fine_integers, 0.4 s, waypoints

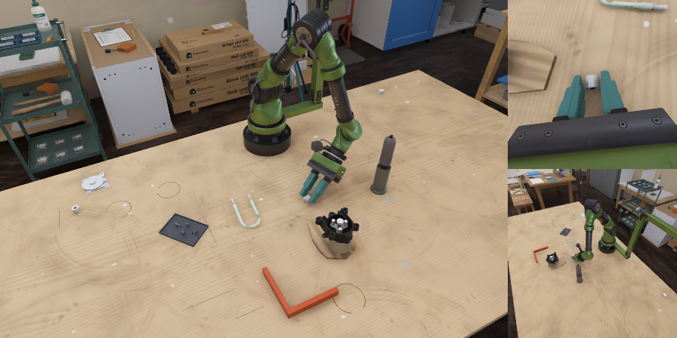R 320 -24 21, 21 -70 -68, -96 -29 0, 26. Camera 960 -464 783, -70 30 -65, 42 90 -4
31960,-2376,2108,20130,-15002,8799,2641

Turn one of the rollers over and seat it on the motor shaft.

32109,-2877,2127,23089,-17295,4666,2641
